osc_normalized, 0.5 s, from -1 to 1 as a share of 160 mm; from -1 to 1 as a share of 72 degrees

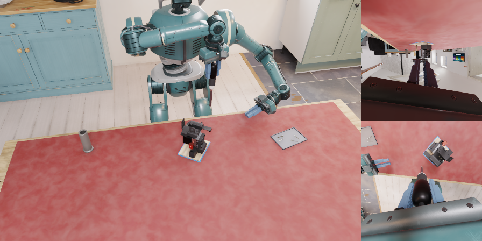R 368 79 360, 0 0 -100, 34 -94 0, 34. L 352 280 91, 26 -91 -34, 95 18 25, 11. Base. Camera 1342 -214 1029, -73 12 -68, 17 99 -1

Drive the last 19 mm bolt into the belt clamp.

[0.103, -0.528, 0.152, 0.002, 0.005, 0.001, 1.00, 0.280, 0.606, 0.009, 0.430, -0.112, -0.308, 0.75, 0.000, 0.000, 0.000]
